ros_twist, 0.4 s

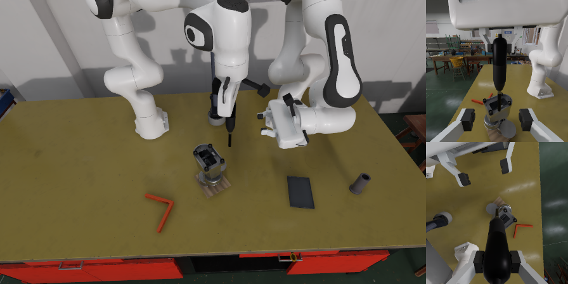R 417 42 438, 0 0 -100, 96 -26 0, 32. L 423 148 361, 0 -100 0, -100 0 0, 58. Camera 969 -6 884, -67 -2 -74, 2 100 -4

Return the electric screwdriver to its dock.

right_twist: {linear: {x: 0.016, y: 0.108, z: -0.012}, angular: {x: -0.01, y: -0.01, z: 0.55}}
right_gripper: {position: 0.000}
left_twist: {linear: {x: 0.000, y: 0.000, z: 0.000}, angular: {x: 0.00, y: 0.00, z: 0.00}}
left_gripper: {position: 0.058}
